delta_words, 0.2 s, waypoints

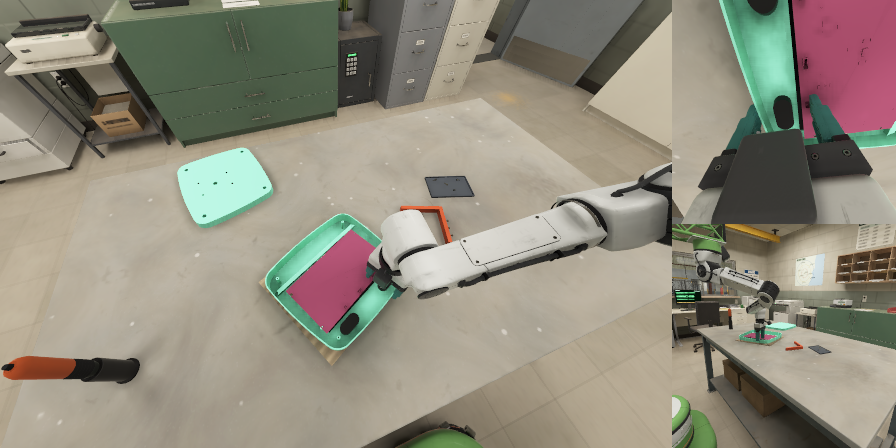R 120 558 199, -1 100 0, -75 0 66, 70. Base. Head -20 56. Camera 1360, 0 83 56, 100 0 0

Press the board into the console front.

R down 1 away 1 tipright 1 close 3 B500499500 E503500
